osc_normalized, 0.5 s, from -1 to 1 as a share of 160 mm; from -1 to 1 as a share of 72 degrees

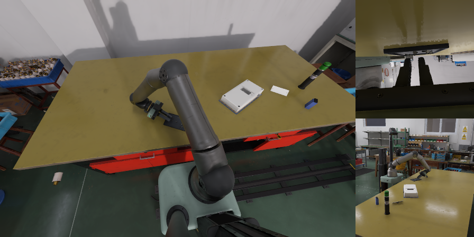R 418 126 30, -45 -78 -44, 86 -50 0, 13. Base. Camera 2 139 642, 55 -9 -83, -16 -99 0

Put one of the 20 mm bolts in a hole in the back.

[0.003, -0.004, -0.028, 0.000, 0.000, 0.000, 0.77, 0.000, 0.000, 0.000]
